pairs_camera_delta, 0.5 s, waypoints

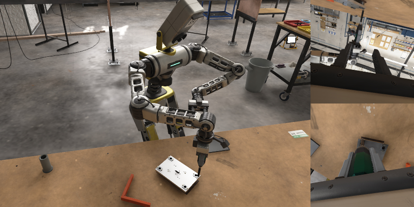R 204 245 1013, 1 83 56, -30 53 -79, 35. L 240 76 1251, -8 66 -75, 100 6 -5, 50. Base. Camera 925, 2 -82 -57

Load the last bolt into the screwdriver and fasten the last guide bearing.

R: position x=+0 y=+3 z=+2 rotation rx=-0.1 ry=+0.0 rz=+0.0 grip=-10 | L: position x=+0 y=+0 z=+0 rotation rx=-0.1 ry=-0.1 rz=+0.0 | base forward=+0 left=+0 turn_left=+0.0
